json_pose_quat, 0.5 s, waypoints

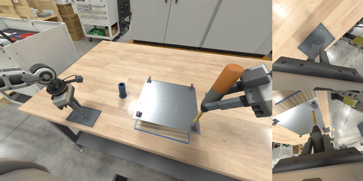R 362 -127 267, 10 66 -74, -99 14 -1, 34. L 339 369 71, 6 -20 -98, -84 -53 5, 13. Base. Head 16 46. Camera 118 22 507, 67 19 -72, 27 -96 0
{"right": {"position": [0.362, -0.127, 0.267], "rotation": [0.274, -0.612, 0.704, 0.234], "gripper": 0.034}, "left": {"position": [0.339, 0.369, 0.071], "rotation": [0.073, 0.872, -0.478, 0.077], "gripper": 0.013}, "base": [0.000, 0.000, 0.000], "head": [0.273, 0.801]}

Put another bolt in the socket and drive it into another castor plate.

{"right": {"position": [0.362, -0.129, 0.257], "rotation": [0.270, -0.614, 0.703, 0.236], "gripper": 0.000}, "left": {"position": [0.321, 0.398, 0.045], "rotation": [0.002, 0.895, -0.445, 0.005]}, "head": [0.275, 0.801]}
